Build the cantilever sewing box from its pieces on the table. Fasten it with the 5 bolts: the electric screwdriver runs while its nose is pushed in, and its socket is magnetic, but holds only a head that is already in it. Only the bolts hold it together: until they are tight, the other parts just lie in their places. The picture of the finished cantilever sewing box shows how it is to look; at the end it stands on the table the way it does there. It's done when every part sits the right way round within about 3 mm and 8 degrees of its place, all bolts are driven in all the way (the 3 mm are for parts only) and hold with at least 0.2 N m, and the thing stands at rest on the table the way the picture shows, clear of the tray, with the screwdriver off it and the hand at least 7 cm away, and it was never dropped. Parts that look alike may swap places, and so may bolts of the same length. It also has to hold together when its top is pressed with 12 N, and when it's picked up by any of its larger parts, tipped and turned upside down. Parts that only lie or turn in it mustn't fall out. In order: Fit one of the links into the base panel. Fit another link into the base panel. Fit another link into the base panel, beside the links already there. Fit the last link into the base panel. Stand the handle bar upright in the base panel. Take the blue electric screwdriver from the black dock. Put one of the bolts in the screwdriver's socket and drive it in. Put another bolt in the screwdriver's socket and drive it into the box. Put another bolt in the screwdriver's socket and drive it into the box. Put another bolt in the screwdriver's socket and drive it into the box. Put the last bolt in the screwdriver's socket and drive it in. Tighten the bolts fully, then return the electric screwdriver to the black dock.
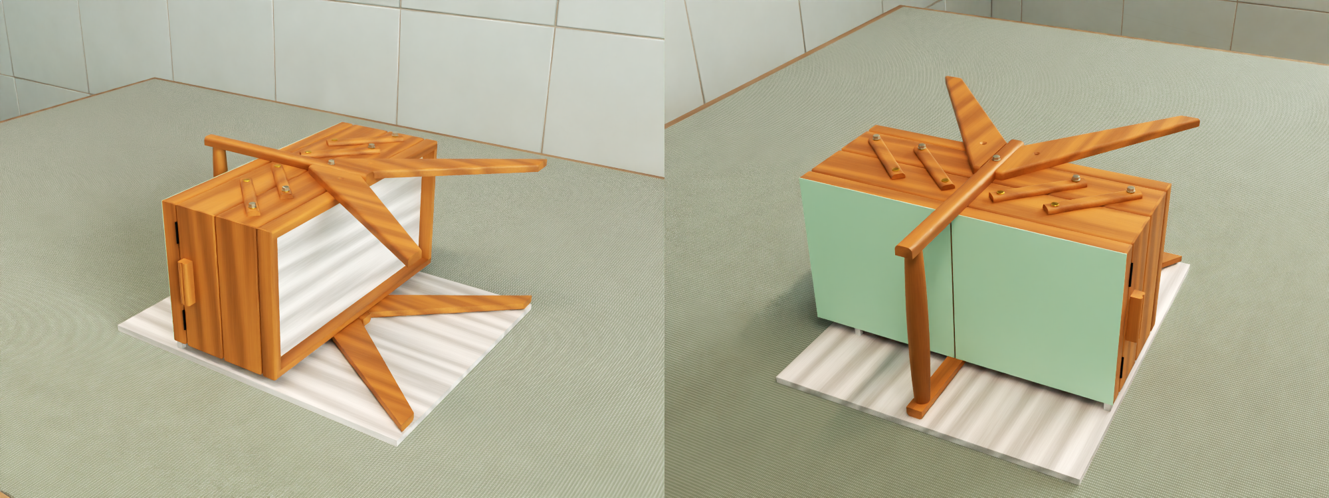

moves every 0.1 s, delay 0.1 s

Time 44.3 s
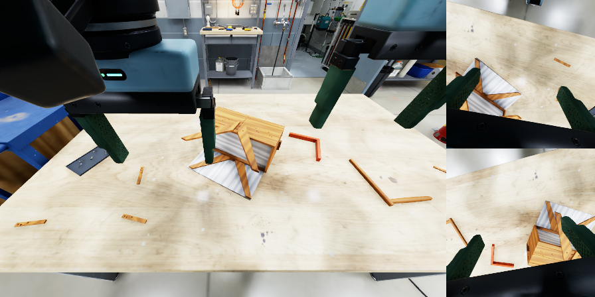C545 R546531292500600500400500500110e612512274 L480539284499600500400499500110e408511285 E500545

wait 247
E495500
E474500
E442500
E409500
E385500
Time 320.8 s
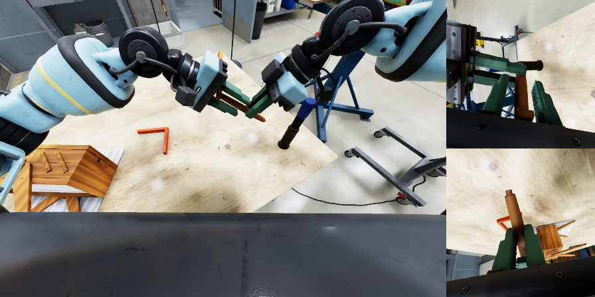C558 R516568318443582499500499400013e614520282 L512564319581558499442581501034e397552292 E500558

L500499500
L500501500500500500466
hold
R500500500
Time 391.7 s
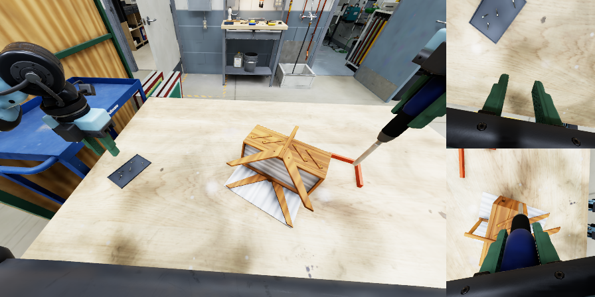C548 R588544309500600499494499400035e631512249 L421579316501600500600499493034e365538263 E503548

L492507504
L486513506
L482521507500501500500
L479528508
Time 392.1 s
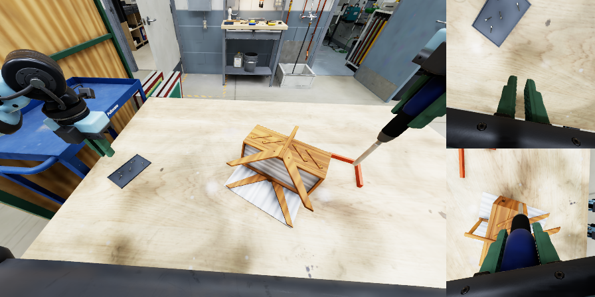C548 R588544309500600499494499400035e631512249 L417584318501600500600499493012e365539262 E503548

L476533510500501500500
L474536512500502500500
L472538512
L473539512501501500500
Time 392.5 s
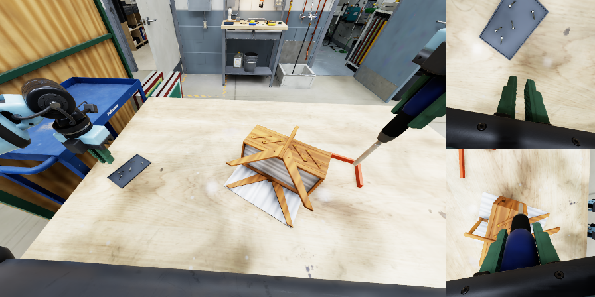C548 R588544309500600499494499400035e631512249 L406599323501600499600498491012e363544259 E503548

L476541512501502500500
L481541510e502508502
L488539506
L493535504501501500500
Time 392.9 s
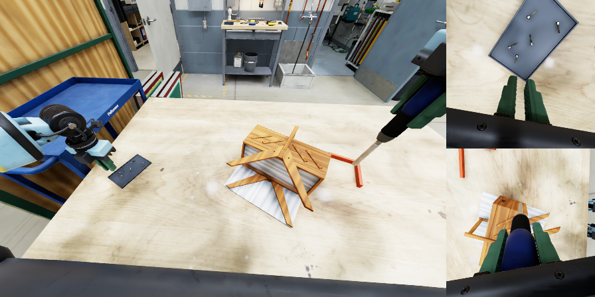C548 R588545309500600500494500400035e631512249 L396617327502600500599498489012e363549259 E503548

L496531502
L499523501
L500516500
L500510500
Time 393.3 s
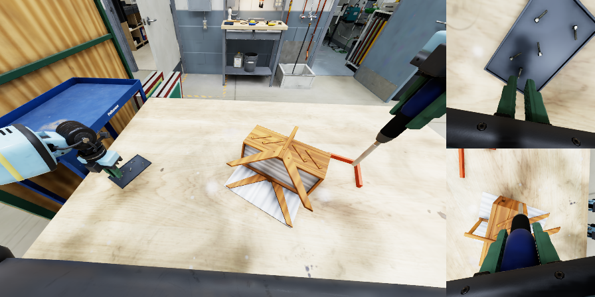C548 R588545309500600499494499400035e631512249 L395630328502600500599498488012e364553260 E503548

L500504500
hold
hold
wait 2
L500500500
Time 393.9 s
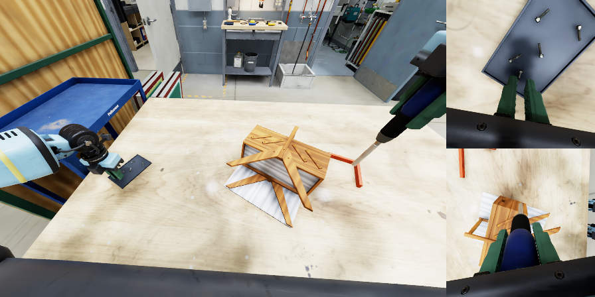C548 R588545309500600499494499400035e631512249 L395631328502600500599498488012e364554261 E503548

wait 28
L500501499
L499503499
L499504499
L499504499
L499504499
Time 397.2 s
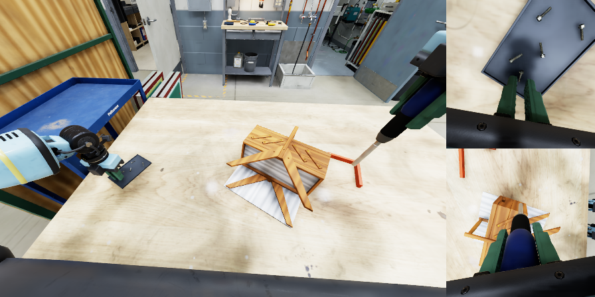C548 R588545309500600499494499400035e631512249 L395633328502600500599498488012e364554260 E503548

L498503500
L498504500
L500505500
L500504500
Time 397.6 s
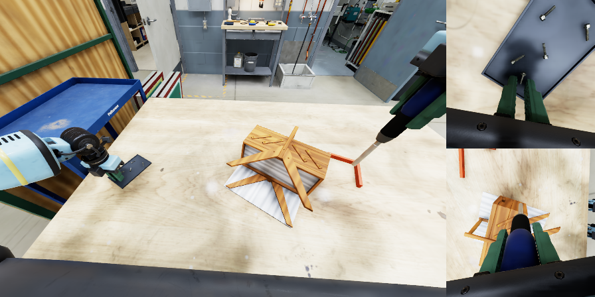C548 R588545309500600499494499400035e631512249 L394634328502600500599498488012e364555260 E503548

hold
L500501499
L500501499
L500502500
L500503500
L500500500
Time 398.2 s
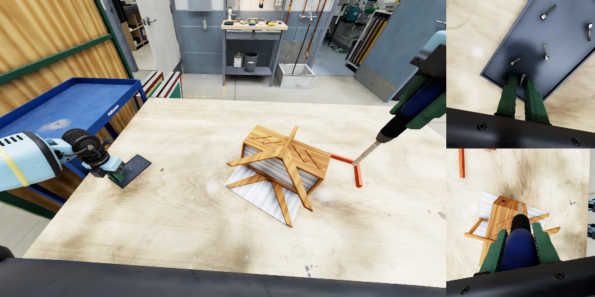C548 R588545309500600500494500400035e631512249 L394635328502600500599498488012e364555261 E503548

hold
hold
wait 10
L500500500500500500488
hold
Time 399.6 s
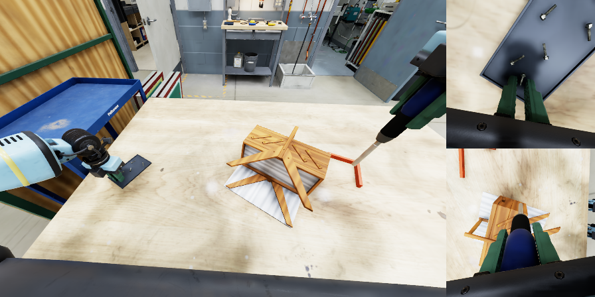C548 R588545309500600499494499400035e631512249 L394635328502600500599498488012e364555261 E503548

L500500499
hold
hold
hold
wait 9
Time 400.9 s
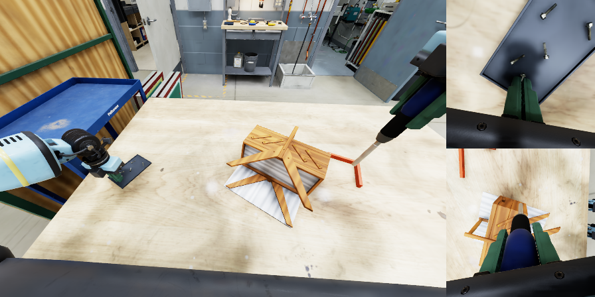C548 R588545309500600499494499400035e631512249 L394635327502600500599498488002e364555260 E503548

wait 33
R497499500 L500497500
R488500501500499501500 L500488500
R477502502500497502500 L502479500500501500500
R467502504501493506500 L508470500499503498500
R460503505501490509500 L516466500499507496500
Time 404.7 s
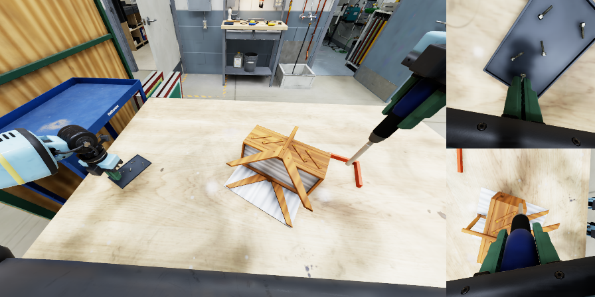C548 R583546309498600499496499400035e630511251 L394630327502600500599499488002e364554260 E503548

R456505505502487511500 L526467497500513493500
R453505504503486513500e492501513 L533472495501517491500
R453503504504485513500 L536478496501519489500
R454502504504485513500 L538483497502519489500
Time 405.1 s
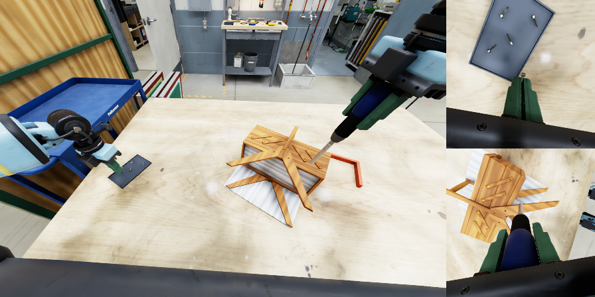C548 R565548311483598501515503401035e626512257 L405616326511599500595490470002e363550259 E503548

R452501506505486513500 L539488496503519489500
R452501507506486513500 L540491495504519489500
R452502506507486513500e488505517 L540494495504519489500e504500507
R452503505507486513500 L539494495505518489500
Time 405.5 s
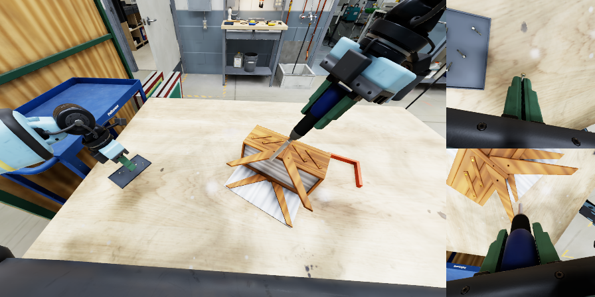C548 R544549314464593502534515407035e622514265 L422610324527596498579477443002e364551262 E503548

R455502504507487513500 L539493496506518488500
R460502503506490511500 L539493496507518488500
R465502503505493508500 L540492497508517489500
R471502503504495506500 L541493497508517489500
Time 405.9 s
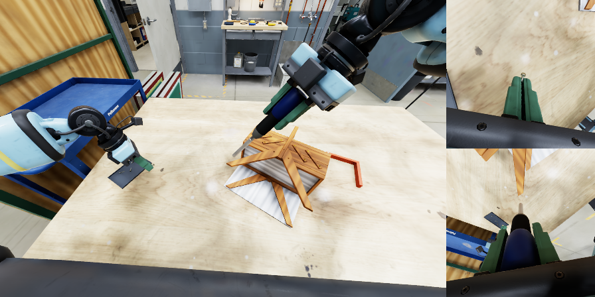C548 R525551316448585502547531417035e616517272 L439607323542591497555472422002e367552265 E503548

R479501503 L541492497509517488500
R487501502501499501500 L542491496509516488500e509505511
R494500500 L541491495510516489500
L541490496511515489500
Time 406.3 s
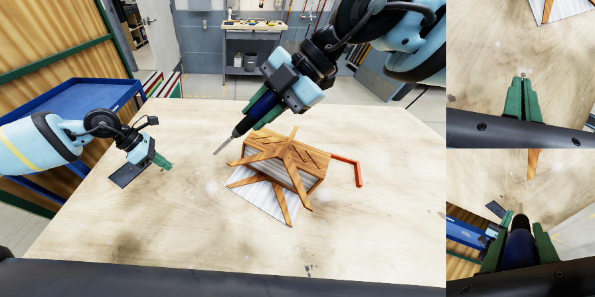C548 R515552317443582503549536421035e611518277 L457604321556583496529476407002e371555270 E503548

L540488497512515488500
L539486497512514489500
L537482497510511490500
L533480498508509492500
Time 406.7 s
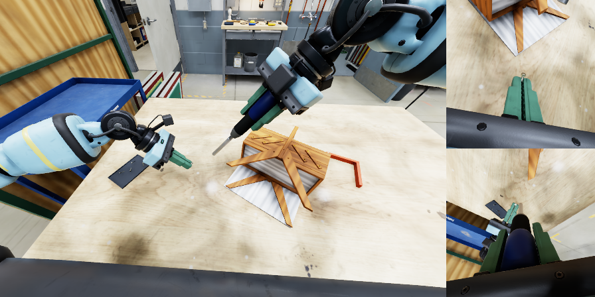C548 R514552317443582503549536421035e611518277 L475599320568573495503490401002e376559275 E503548

L527481498505505495500
L521483498502502498500e510494512
Re500497499 L515485499501501499500
L509489499
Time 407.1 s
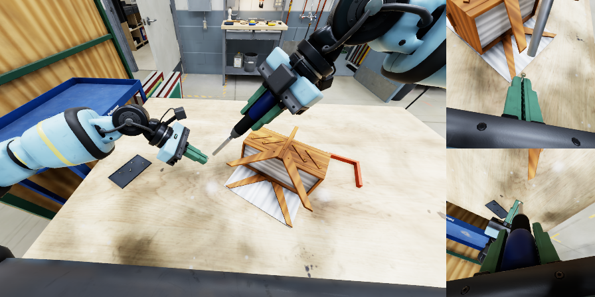C548 R514552317443582503549536421035e611518277 L487591319574568495494499400002e382559281 E503548

L504495500
L500500500
hold
L500499500
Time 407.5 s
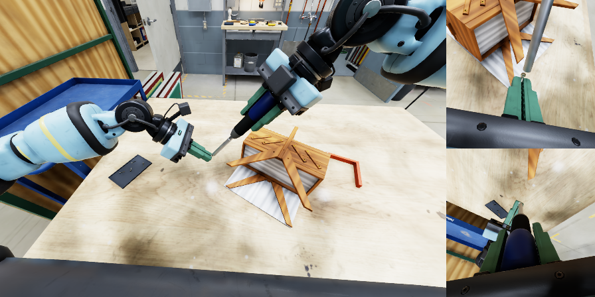C548 R514553317443582503549536421035e611518277 L490588319574567495494499400002e383558283 E503548

hold
hold
hold
hold
R500499500
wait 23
L500500499
L501498498
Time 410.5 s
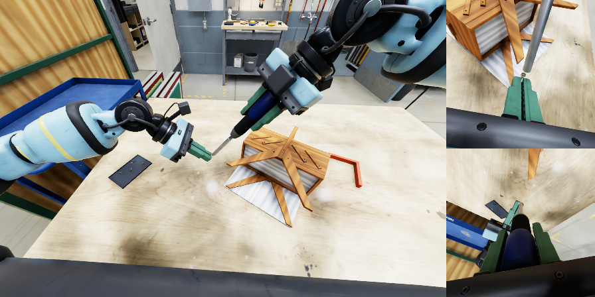C548 R514552317443582503549536421035e611518277 L490588319574567495494499400002e383558283 E503548

L501497498
L502497499
L502497500
hold
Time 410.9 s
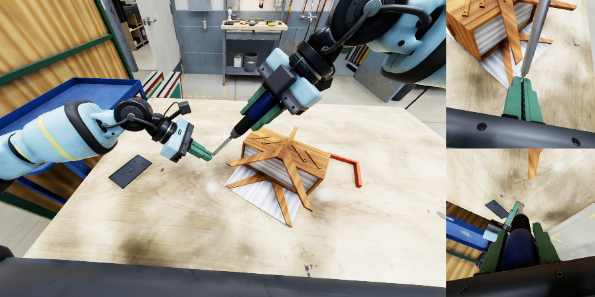C548 R514552317443582503549536421035e611518277 L490587318574567495494499400002e383558283 E503548

hold
L500499500
hold
L500499499
L500499498
hold
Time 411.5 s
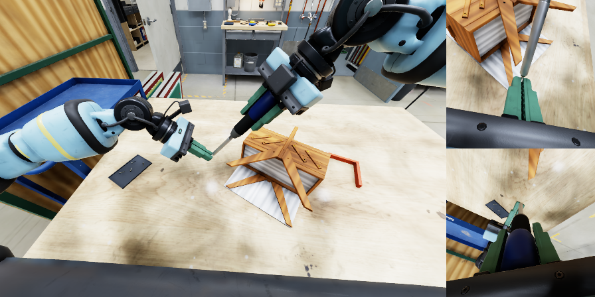C548 R514552317443582503549536421035e611518277 L491587318574567495494499400002e383557283 E503548

L501500499
L501500500
hold
L500499501
hold
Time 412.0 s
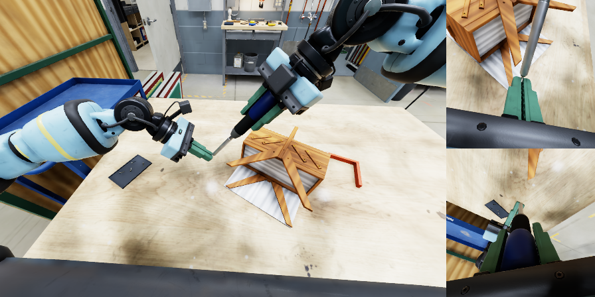C548 R514552317443582502549536421035e611518277 L491587318574567495494499400002e383557283 E503548

L500498500
hold
L501498499
R500500500502497500500
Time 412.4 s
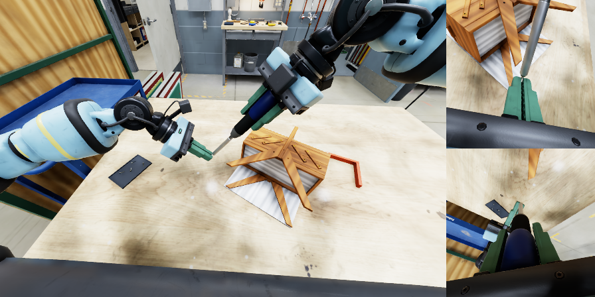C548 R514552317443582503549536421035e611518277 L491587318574568495494499400002e384557283 E503548

R499500500508488499500 L502498499
R499501500514481499500
R499501500516478499500
R499501501516478500500
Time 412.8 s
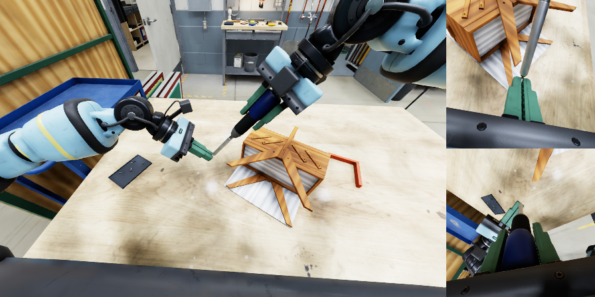C548 R515552317444582502564546438035e611519277 L491586318573568495494499400001e384557283 E503548

R499501501516478499500
R498501500516479499500
R498501500516479500500
R499501500516478500500
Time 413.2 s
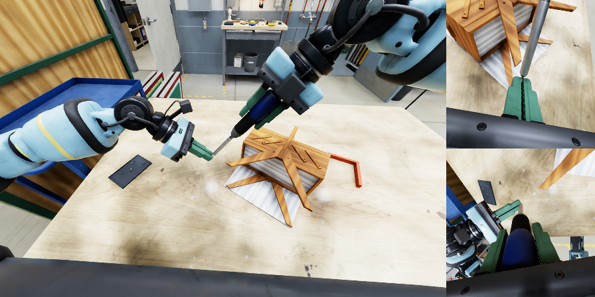C548 R515552317444583503579555474035e611522278 L491586318573568495494499400002e384557283 E503548

R499501500516478500500
R499501500516478499500e500503501
R498501500516478499500
R498501500514482500500
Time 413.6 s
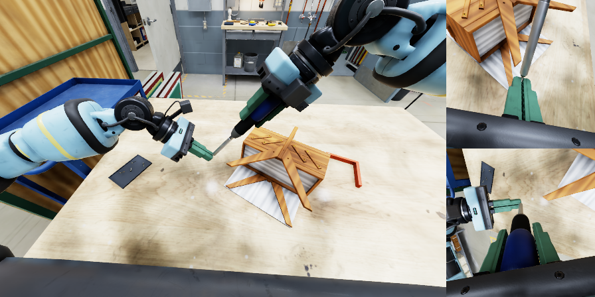C548 R515553318443582503582556514035e611525279 L491587318573568495494499400001e384557283 E503548

R498502500507490500500
hold
hold
hold
R499501500
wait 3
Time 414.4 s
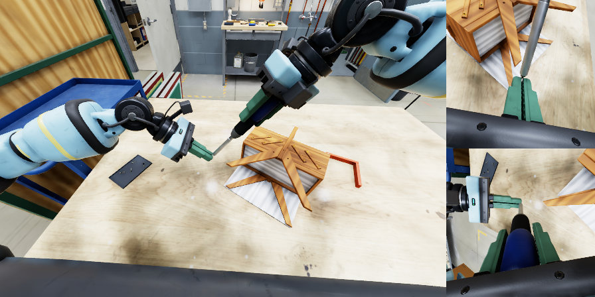C548 R515553318443582503579553530035e611527280 L491587318573568495494499400002e384557283 E503548

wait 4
L500500500
L500501500
hold
L500500500
L500499500
hold
L501498500
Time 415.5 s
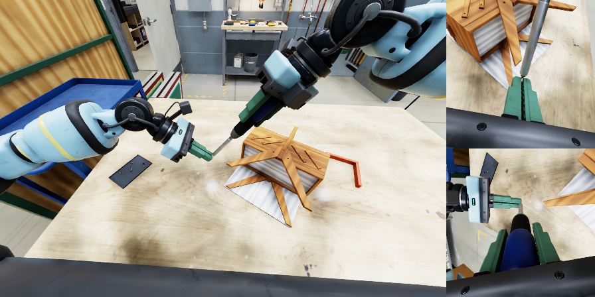C548 R515553318443582503579553530035e611527280 L491587318574568495494499400002e383558283 E503548

L500498500
hold
L500499499
L501499499
L501499499
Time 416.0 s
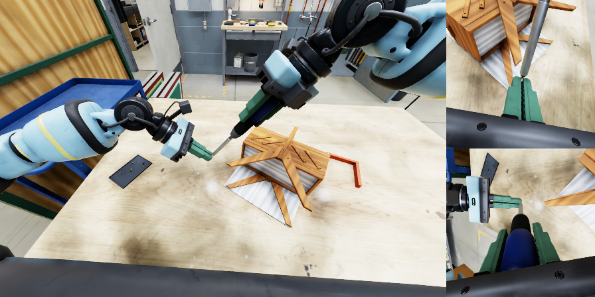C548 R515553318443582503579554530035e611527280 L490587318574568495494499400002e383557283 E503548

R499500500501500500500 L502500499
L502500500
hold
L501499501
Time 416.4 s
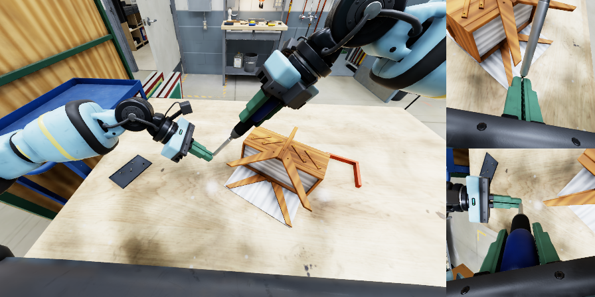C548 R515553318444583503579553530035e611527280 L491587318574568495494499400002e384558283 E503548

L501498500
hold
L500498499
R499501500499501501500
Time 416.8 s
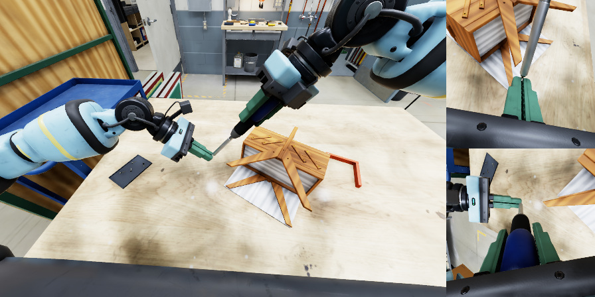C548 R515553318444583503579553530035e611526280 L491587318573568495494499400002e384557283 E503548

R499501500494509501500 L501498499
R500501500488517501500
R500500500486521501500
R499501500485522501500
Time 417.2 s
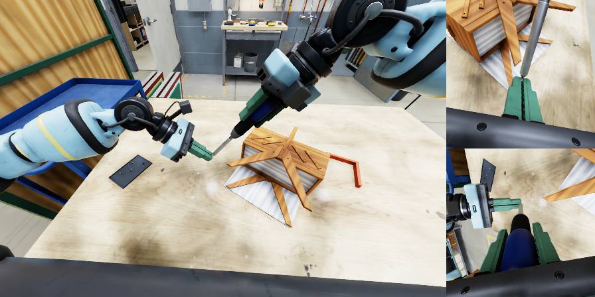C548 R515553318443582503582557510035e611526280 L491587318573568495494499400001e384557283 E503548

R499501500485523501500
R500501500485523501500
R500500500485522500500e499491497
R500500501484522500500
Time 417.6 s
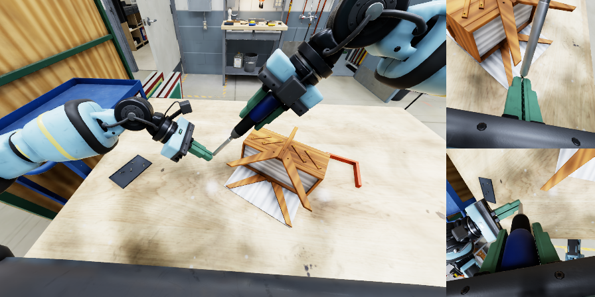C548 R515553317443582503578555470035e611524278 L491587318573568495494499400001e384557283 E503548

R499500501484523501500
R500499501486523501500
R500501500485522500500
R500500500486521500500
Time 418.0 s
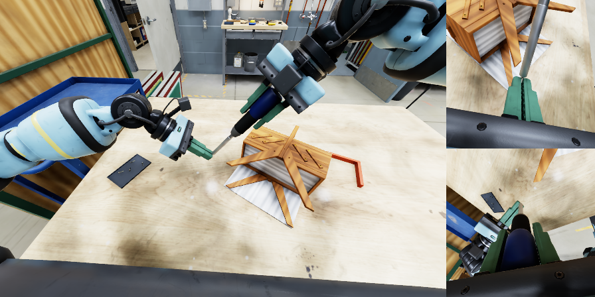C548 R515551316443582502561544434035e611519277 L491584317574567495494499400002e383556283 E503548

R499499500491514500500
hold
R500500500
hold
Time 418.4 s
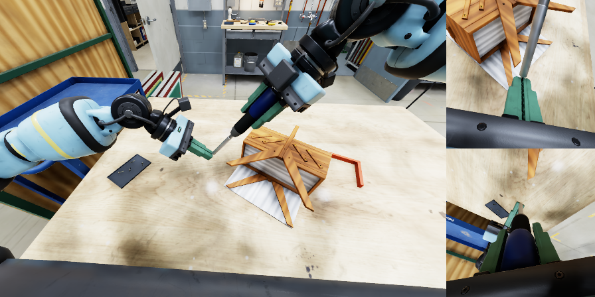C548 R514551316443582502549536420035e611517276 L491584317574567495494499400001e383556283 E503548

hold
hold
hold
hold
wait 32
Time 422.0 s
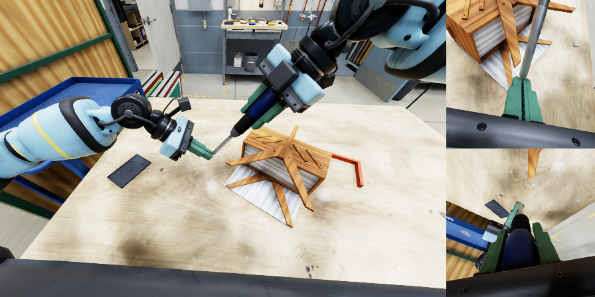C548 R514551316443582502549536421035e611517276 L491584317574567495494499400001e383557283 E503548

hold
hold
hold
hold
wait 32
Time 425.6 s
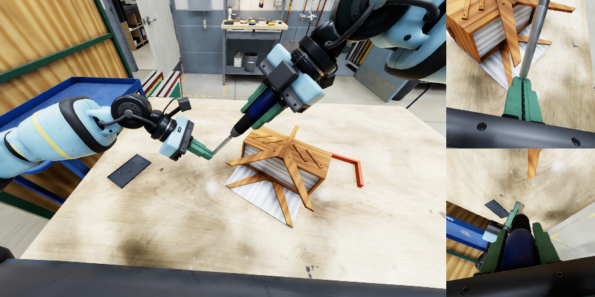C548 R514551316443582502549536421035e611517276 L491584317574567495494499400001e383557283 E503548

hold
hold
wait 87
L500500500500500500514
L500500500500500500510
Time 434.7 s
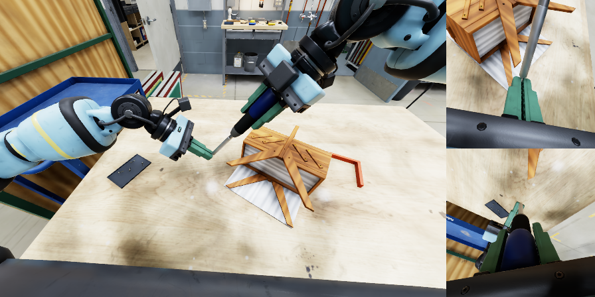C548 R514551316443582502549536421035e611517276 L491584317574567495494499400002e383557283 E503548

hold
hold
R501497500 L499499500
R505491500 L493494500
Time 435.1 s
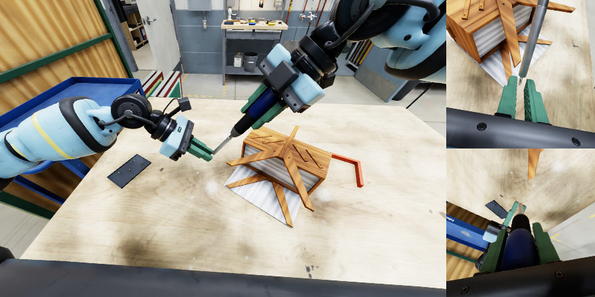C548 R514551316443582503549536421035e611517276 L491584317574567495494499400012e383557283 E503548

R512484500501499499500 L484488501501501501500e491490492
R519480503502497495500 L474483502502502502500
R526480506503494490500 L466482504504504504500
R530485509504491486500 L459489506507507506500
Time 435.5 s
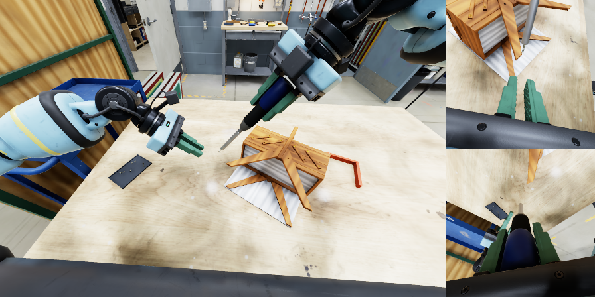C548 R521546318448585502554535423035e612515275 L482581319572569495492501400012e380555281 E503548

R532486513505489483500 L456493509510510508500
R535490516504489482500 L456499509510511510500
R536493519503489483500 L456503510510512511500
R535497521502488483500 L458507510510513511500
